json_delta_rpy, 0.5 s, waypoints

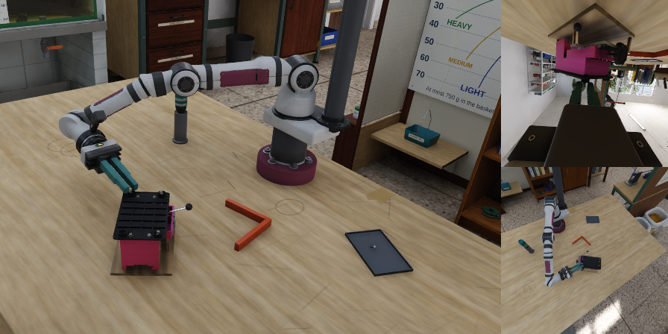R 498 -22 116, 0 98 -21, -100 0 -1, 10. Camera 973 785 699, -63 -60 -49, -72 68 9

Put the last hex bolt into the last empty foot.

{"arm": {"position": {"x": -12.4, "y": 13.0, "z": 22.2}, "rotation": {"roll": -2.5, "pitch": -0.8, "yaw": 1.0}}}
